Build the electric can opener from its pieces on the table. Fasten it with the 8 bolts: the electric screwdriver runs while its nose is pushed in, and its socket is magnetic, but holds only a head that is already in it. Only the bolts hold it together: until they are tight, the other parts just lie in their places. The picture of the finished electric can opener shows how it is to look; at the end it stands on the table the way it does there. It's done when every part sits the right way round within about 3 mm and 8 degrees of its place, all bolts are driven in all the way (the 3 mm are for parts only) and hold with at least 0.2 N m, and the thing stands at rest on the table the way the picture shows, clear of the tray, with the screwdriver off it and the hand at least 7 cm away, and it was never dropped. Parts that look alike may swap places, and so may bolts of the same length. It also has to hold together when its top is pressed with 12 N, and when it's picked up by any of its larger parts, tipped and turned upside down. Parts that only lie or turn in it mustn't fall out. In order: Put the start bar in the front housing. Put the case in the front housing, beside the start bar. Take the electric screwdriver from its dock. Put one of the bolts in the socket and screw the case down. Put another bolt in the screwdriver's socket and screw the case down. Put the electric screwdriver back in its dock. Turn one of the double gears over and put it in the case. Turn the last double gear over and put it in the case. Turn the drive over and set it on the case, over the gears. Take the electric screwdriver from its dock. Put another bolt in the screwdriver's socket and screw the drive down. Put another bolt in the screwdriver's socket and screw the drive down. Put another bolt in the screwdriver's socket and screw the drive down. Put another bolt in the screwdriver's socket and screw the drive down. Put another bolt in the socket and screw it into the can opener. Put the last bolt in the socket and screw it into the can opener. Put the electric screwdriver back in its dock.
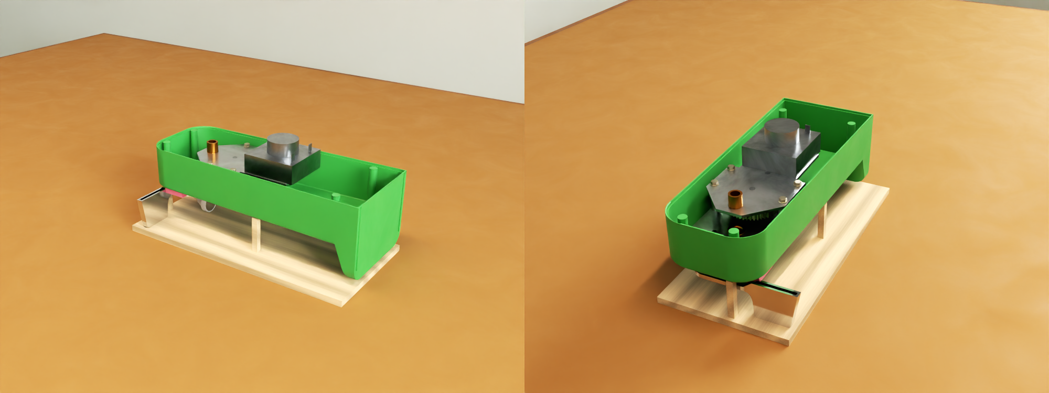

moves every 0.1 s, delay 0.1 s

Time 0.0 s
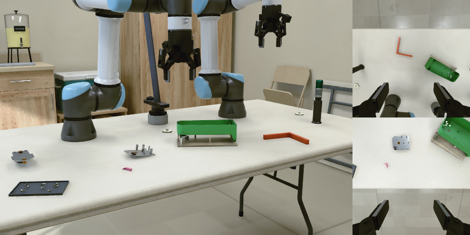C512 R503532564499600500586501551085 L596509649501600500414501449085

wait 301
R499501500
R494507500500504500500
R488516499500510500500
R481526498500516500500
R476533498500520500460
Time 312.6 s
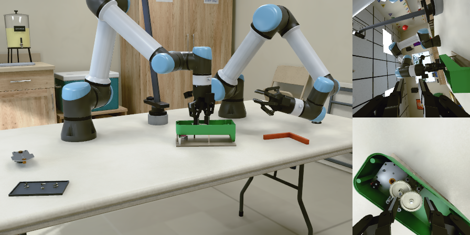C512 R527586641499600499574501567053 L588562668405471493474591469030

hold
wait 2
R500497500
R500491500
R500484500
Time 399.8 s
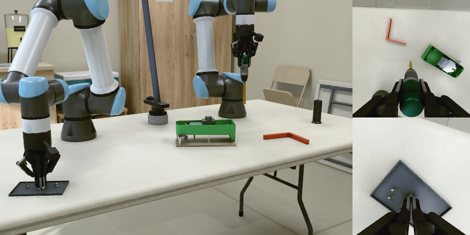C512 R401601519500600500430500429002 L568527659502600501414502450033

L455498471499510501500
L454498471499511501500
L454499472499511501500
L454499472500511501500
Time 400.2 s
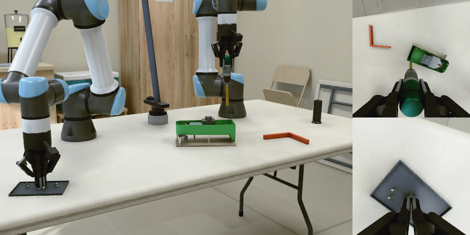C512 R401601519500600500430500429002 L548526647502600500407502464033

L454499472500511501500
L452500471500511501500
L454501472499510501500
L453502473499510501500
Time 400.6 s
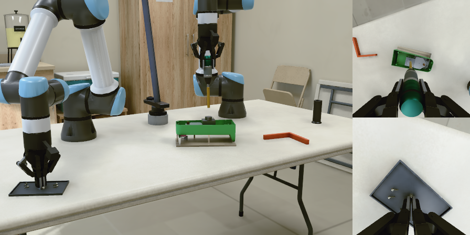C512 R401601519500600500430500429002 L527527635502600500402502480033

L453501473499511501500
L454500473500511501500
L453499472500511501500
L452499471500511501500
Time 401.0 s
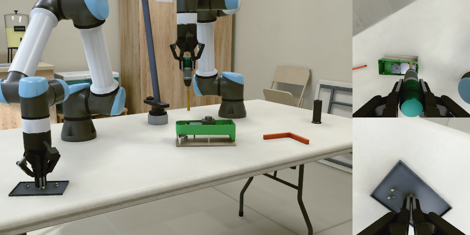C512 R401601519500600500430500429002 L506527623502600500400502496033

L454500472500510501500
L454501472499510501500
L455500472499511500500
L456499472500511500500
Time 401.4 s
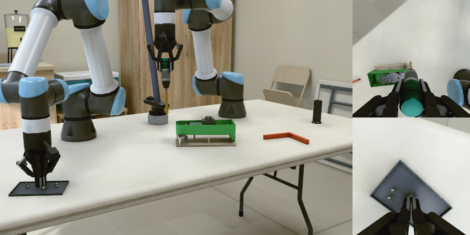C512 R401601519500600500430500429002 L486527611502600499401502512033

L458500473500510501500
L463504477500509501500
L476510485500506501500
L490515493
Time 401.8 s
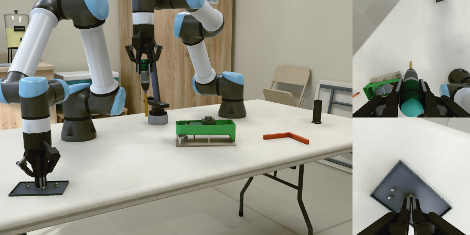C512 R401601519500600500430500429002 L471529601501600500403501525033

L497509497
hold
L501498500499500500500
hold
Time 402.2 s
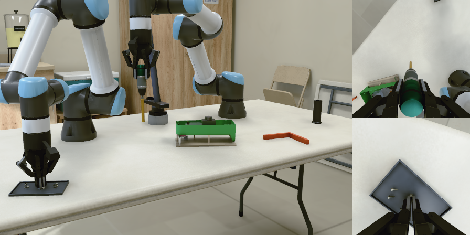C512 R401601519500600500430500429002 L470531600501600499403501525033

hold
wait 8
R500494500
R500484500
R506478508503494496500
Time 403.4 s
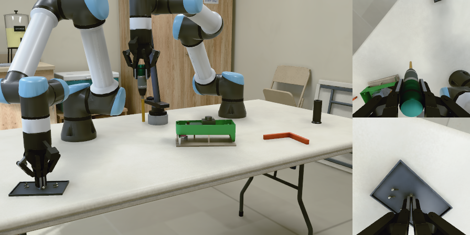C512 R401599519500600500430500429002 L470531600501600499403501525033

R515480521508487490500
R523485531511481485500
R529491539513477480500
R532495543512476475500
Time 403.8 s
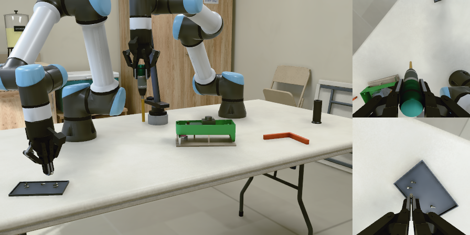C512 R408591529514598513449519416002 L470531600501600499403501525033

R533495544511478472500
R534494545508480471500
R534494546506482470500
R534493547503485468500
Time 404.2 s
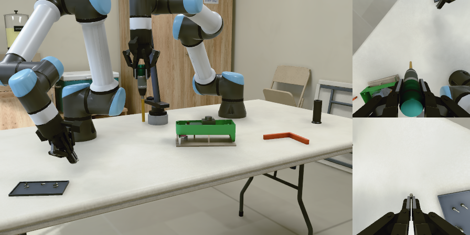C512 R423589549543583535490542410002 L470531600501600499403501525033

R534492547501488468500
R534492546499491468500
R532493544497494468500
R531493543495498469500
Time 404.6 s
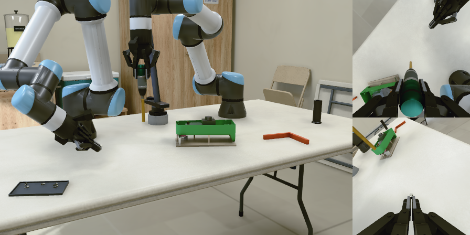C512 R437586569569557544525538411002 L470531600501600499403501525033

R532494543493501470500
R531494543491505472500
R531493544490507473500
R531493538491508478500
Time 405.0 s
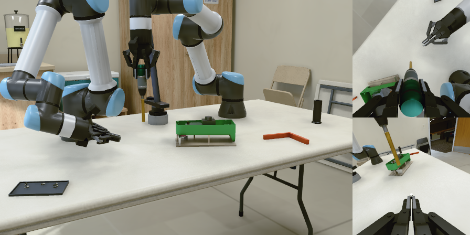C512 R451583588589527537534514407002 L470531600501600499403501525033

R532494530493507485500
R529495520496505492500
R525496512498502496500
R516497506
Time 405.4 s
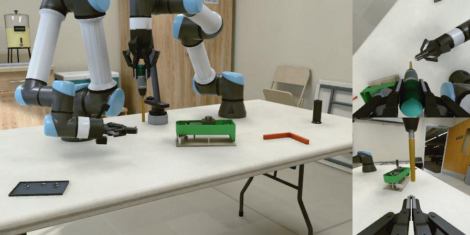C512 R464581599596512527527500404002 L470531600501600499403501525033

R507499503
hold
R500500500 L500499500
hold
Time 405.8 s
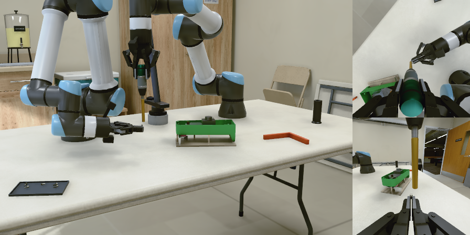C512 R467581600596511527527499404002 L470531600501600499403501525033

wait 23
L499500501
L499500502
L499500503
L499500503
L498501503
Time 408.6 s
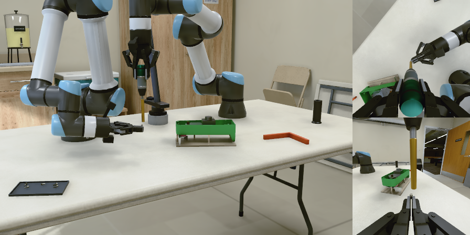C512 R467581600596511527527499404002 L470532601501600499403501525033

L498501502
hold
hold
hold
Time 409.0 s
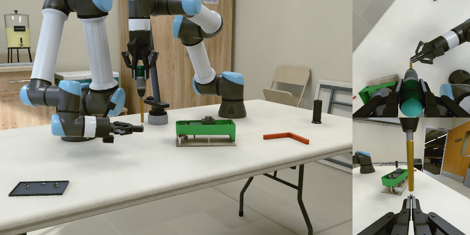C512 R467581600596511527527499404002 L469532602501600499403501525033

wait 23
L500501500
L500503500
L500504501
L500503501
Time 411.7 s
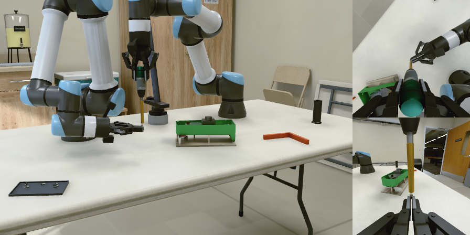C512 R467581600596511527527499404002 L469534602501600499403501525033

L500502500
L500502500
L500503500
R500499500 L501504500
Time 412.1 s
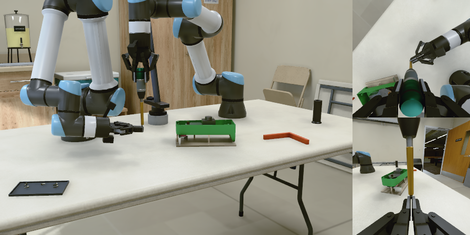C512 R467581600596511527527499404002 L469535602500600499403501525033

L501506500
L500508500
L500506500
L500501500
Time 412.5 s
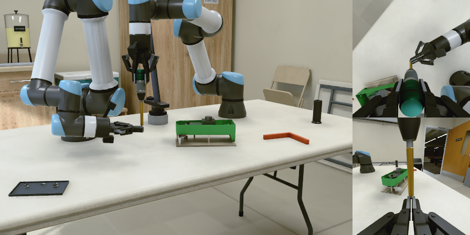C512 R467581600596512527527499404002 L469536602500600498403500525033

L501500500
hold
hold
hold
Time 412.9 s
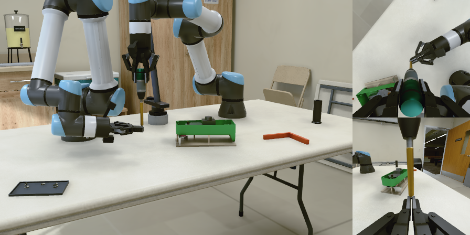C512 R467581600596512527527499404002 L469535602500600499403500525033

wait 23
L500501500
L501499500
L501498500
L501496500
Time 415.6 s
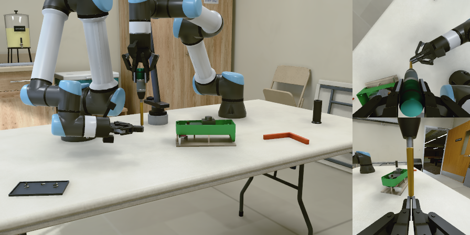C512 R467580600596511527527499404002 L469535602500600499403500525033

L500495500
L499494500
L499495500
hold
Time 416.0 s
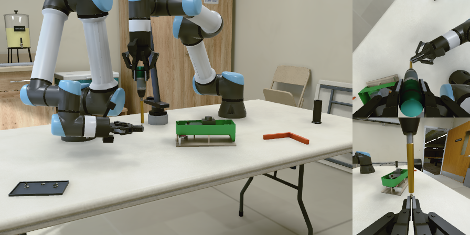C512 R467580600596511527527499404002 L469533602501600499403501525033

hold
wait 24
R500500500500500502500
R499500500498500507500 L501500500
R499499500497500510500
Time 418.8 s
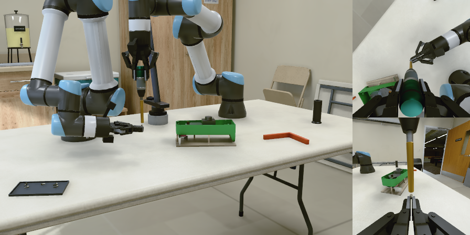C512 R466581600595513527527500404002 L469533602501600499403501525033

R499499500497500512500
R499499500497500510500
R499499499498501506500
hold
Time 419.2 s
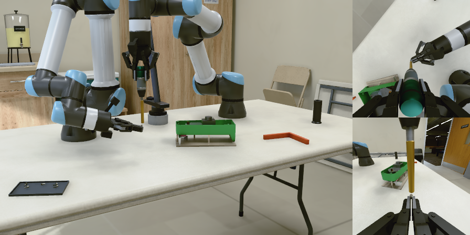C512 R466580600592529526527499404002 L469533602501600499403501525033

hold
hold
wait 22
L500500500
L499500500
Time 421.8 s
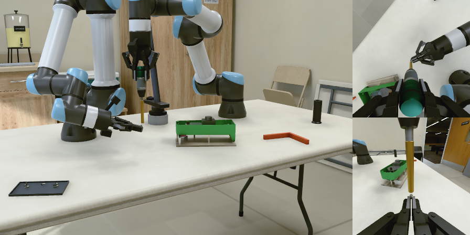C512 R466580600592529525527499404002 L469533602501600499403501525033

L499500500
hold
hold
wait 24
R500500500500499501500
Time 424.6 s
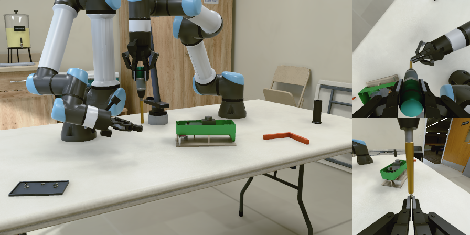C512 R466580600592529525527499404002 L469533602501600499403501525033

R500500501499497503500 L500500500
hold
hold
hold
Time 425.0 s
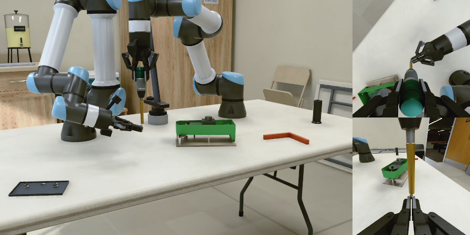C512 R466580600591532528529499404002 L469534602501600499403501525033

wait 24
R500500499501502499500
R500500499501503497500
R500500500501503497500
hold
hold
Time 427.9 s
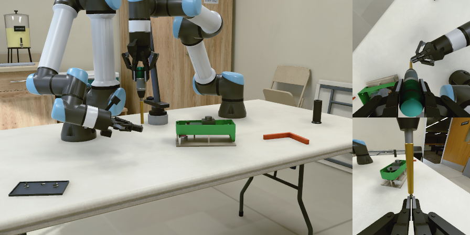C512 R466580600593529525526500403002 L469534602501600499403501525033

hold
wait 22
L500500500
L500502500
L500503500
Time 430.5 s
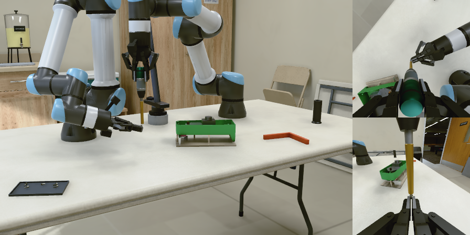C512 R466580600593529525526500403002 L469534602501600499403501525033

L500502500
L500502500
L500504500
L500506500
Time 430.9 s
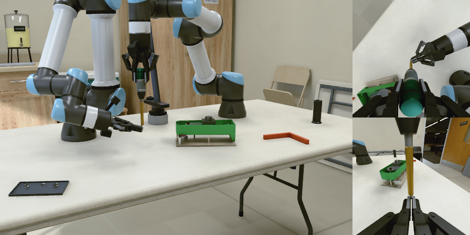C512 R466580600592529525526500403002 L469535602501600499403501525033

L500507500
R500498500 L500506500
R500498500500500499500 L500503500
L501500500
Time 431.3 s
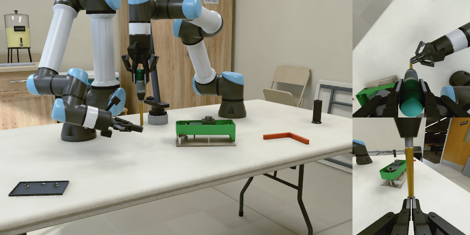C512 R466580600592529525526500403002 L469535602500600499403500525033

hold
hold
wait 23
L500502500
L500500500
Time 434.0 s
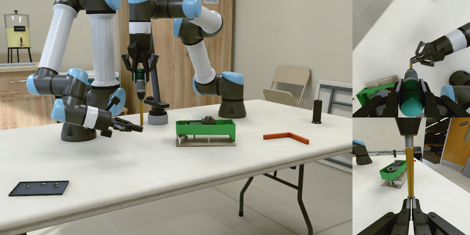C512 R466580600593529525526500403002 L469535602500600499403500525033

L500498500
L500496500
L500494500
L500494500
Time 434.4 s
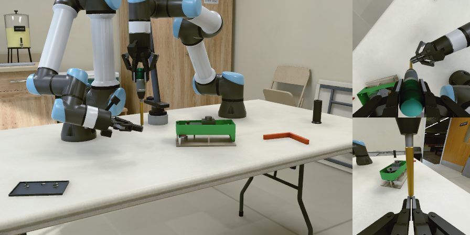C512 R466580600593529525526500403002 L469534602501600499403501525033

L500495500
hold
hold
hold
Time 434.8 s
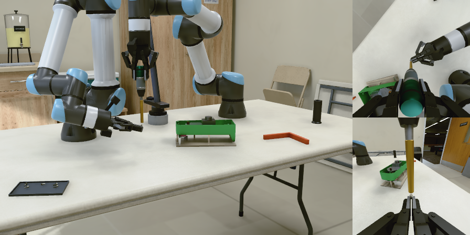C512 R466580600593529525526500403002 L469533602501600499403501525033

hold
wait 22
R500500500499500503500
R499499500498500508500 L501500500
R499498500498500510500 L501501500
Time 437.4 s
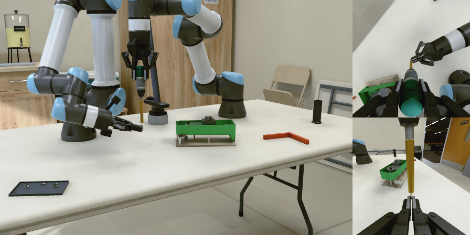C512 R466580600591534524526500403002 L469533602501600499403501525033

R499499499498500506500
hold
hold
hold
hold
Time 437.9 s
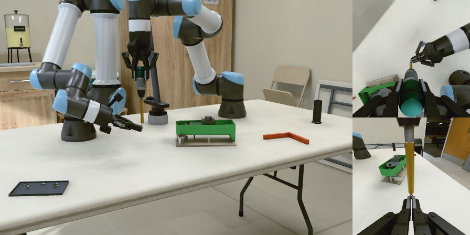C512 R465580600589539524526499403002 L469533602501600499403501525033

hold
hold
hold
hold
hold
hold
hold
hold
hold
hold
hold
hold
hold
hold
hold
hold
hold
hold
hold
hold
hold
hold
L499500500
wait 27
L500501500
L500503500
